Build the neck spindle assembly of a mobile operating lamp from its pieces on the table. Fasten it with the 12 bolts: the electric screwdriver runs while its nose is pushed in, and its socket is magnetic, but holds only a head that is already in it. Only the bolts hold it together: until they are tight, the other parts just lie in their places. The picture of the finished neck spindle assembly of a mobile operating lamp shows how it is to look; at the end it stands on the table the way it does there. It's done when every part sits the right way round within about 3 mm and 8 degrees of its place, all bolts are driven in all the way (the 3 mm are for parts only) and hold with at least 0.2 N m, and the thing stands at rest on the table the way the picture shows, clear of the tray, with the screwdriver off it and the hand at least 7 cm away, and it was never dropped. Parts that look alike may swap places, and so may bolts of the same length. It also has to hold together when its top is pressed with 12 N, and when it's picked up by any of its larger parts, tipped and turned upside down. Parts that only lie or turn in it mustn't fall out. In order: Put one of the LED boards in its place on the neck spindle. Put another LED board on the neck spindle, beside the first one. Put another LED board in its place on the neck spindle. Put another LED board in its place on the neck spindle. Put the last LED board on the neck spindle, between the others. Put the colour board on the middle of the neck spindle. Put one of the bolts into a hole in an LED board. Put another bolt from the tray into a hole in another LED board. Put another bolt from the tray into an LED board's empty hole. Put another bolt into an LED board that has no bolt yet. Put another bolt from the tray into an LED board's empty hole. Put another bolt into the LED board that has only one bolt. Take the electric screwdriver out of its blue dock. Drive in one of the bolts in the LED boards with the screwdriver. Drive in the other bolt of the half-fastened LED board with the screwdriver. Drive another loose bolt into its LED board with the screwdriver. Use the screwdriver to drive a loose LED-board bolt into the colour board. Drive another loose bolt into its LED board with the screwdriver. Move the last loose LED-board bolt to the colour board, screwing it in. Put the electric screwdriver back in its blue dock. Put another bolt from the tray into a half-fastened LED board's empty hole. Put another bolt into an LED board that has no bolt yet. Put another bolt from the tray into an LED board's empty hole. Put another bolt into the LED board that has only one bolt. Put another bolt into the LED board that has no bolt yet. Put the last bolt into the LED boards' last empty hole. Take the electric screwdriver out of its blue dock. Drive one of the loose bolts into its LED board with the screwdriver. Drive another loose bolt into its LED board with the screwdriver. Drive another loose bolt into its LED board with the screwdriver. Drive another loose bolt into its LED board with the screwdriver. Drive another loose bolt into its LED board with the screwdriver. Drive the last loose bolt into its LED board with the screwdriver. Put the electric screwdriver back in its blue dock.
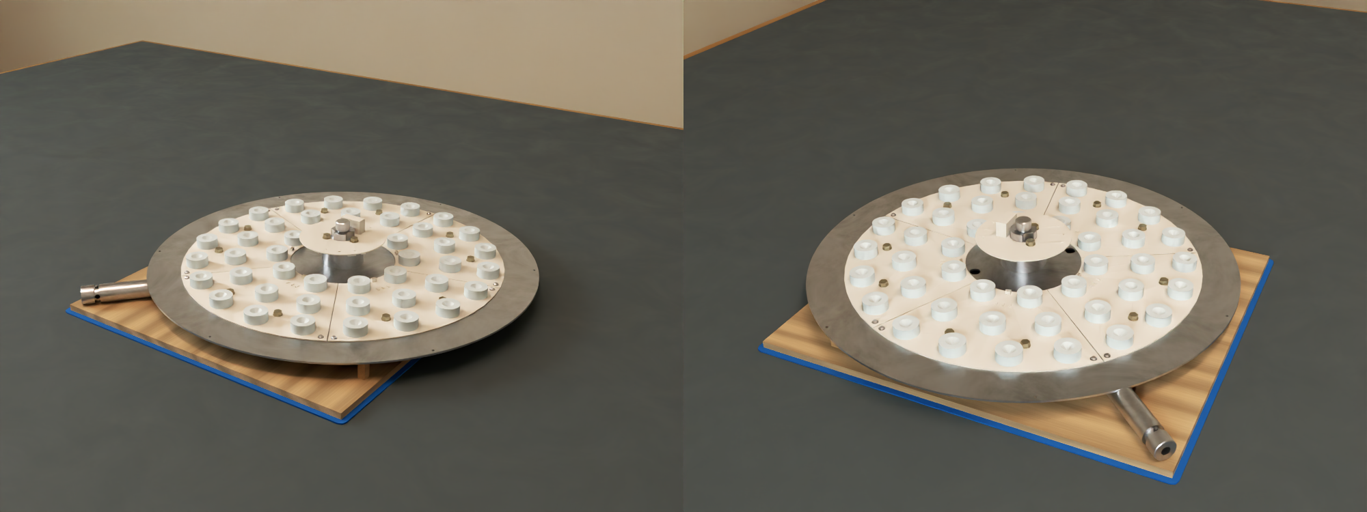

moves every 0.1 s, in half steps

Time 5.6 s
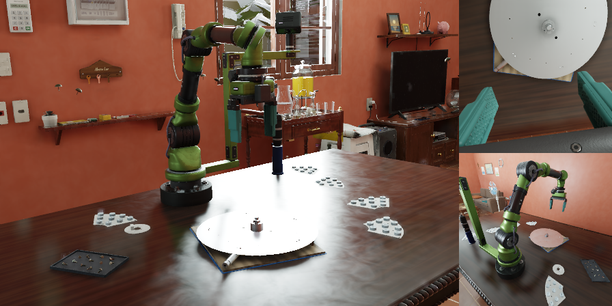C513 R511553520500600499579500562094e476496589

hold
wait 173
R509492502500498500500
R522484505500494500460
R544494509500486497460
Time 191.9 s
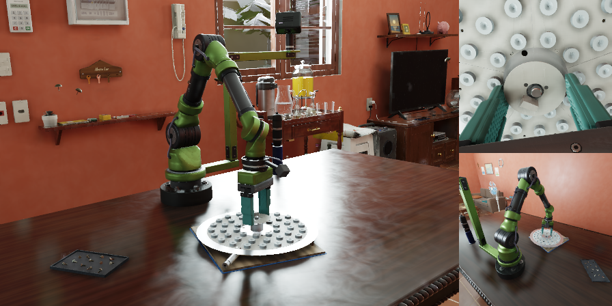C513 R513609535500600499444499417068e485500586

R501502498
R503502500
R502502501
R500502503
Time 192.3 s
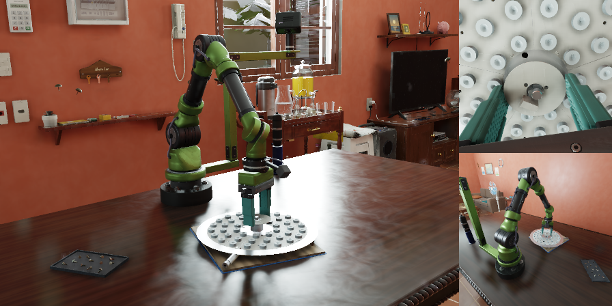C513 R514609534500600499444499417068e485500586

hold
R499502502
R497502500
hold
R498502499
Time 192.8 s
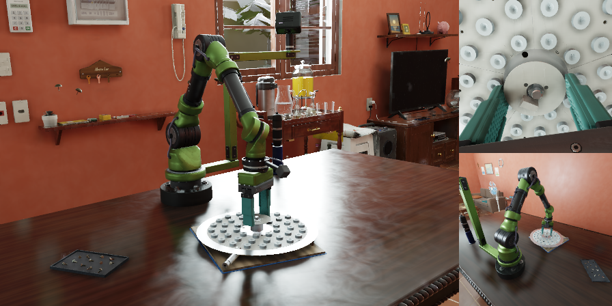C513 R513609535500600499444499417068e485500586

R500502497
R501502498
hold
hold
R500502500
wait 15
R499502502
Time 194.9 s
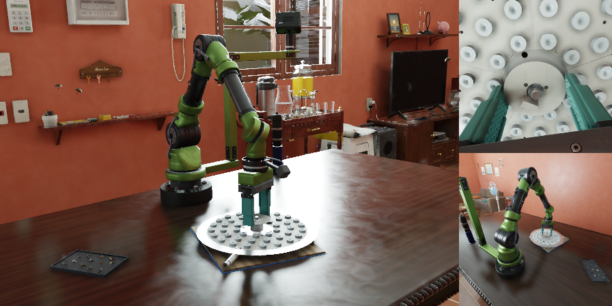C513 R513609535500600499444499417068e485500586

hold
R497502500
hold
R496502499
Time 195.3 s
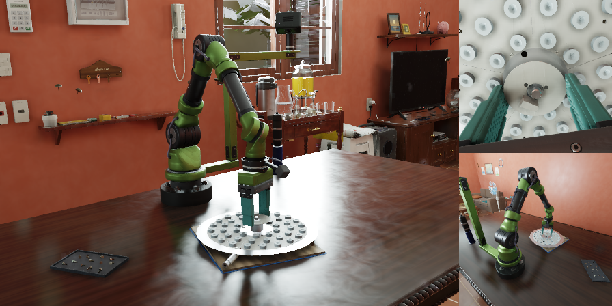C513 R513609535500600499444499417068e485500586

R498502499
R501502498
hold
R503500500
R502500501
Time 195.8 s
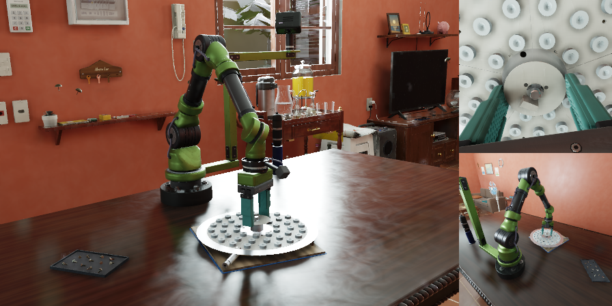C513 R513609534500600499444499417068e485500586

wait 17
R503502500
hold
R502502501
R503504502
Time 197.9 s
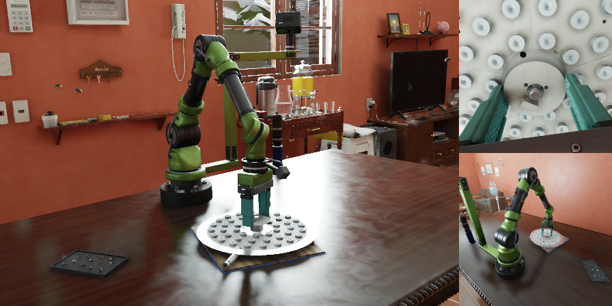C513 R513610534500600499444499417068e486500586

hold
hold
R503502502501500498500
hold
hold
R503502502
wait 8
R503502502501500498514
hold
hold
